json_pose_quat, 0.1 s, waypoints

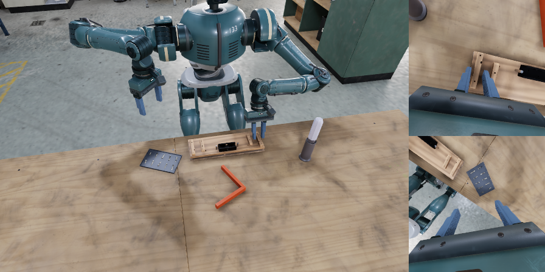R 391 -291 261, 0 0 -100, 76 -65 0, 80. L 401 122 46, 31 0 -95, 0 -100 0, 26. Base. Camera 1138 -212 819, -70 10 -70, 16 99 -2
{"right": {"position": [0.391, -0.291, 0.261], "rotation": [0.001, 0.907, 0.420, 0.002], "gripper": 0.080}, "left": {"position": [0.401, 0.122, 0.046], "rotation": [0.001, -0.987, 0.000, -0.159], "gripper": 0.026}, "base": [0.000, 0.000, 0.000]}

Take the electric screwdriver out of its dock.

{"right": {"position": [0.391, -0.290, 0.261], "rotation": [0.001, 0.908, 0.420, 0.000]}, "left": {"position": [0.401, 0.122, 0.064], "rotation": [-0.002, -0.987, 0.007, -0.159]}}
